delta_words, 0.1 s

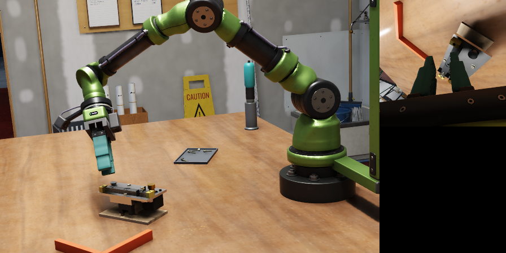R -204 347 1219, 15 82 -55, 4 55 83, 25. Camera 455, -1 22 98, 100 7 0

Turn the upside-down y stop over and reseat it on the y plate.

R left 15 down 4 away 5 tipaway 10 cw 9 tipright 12
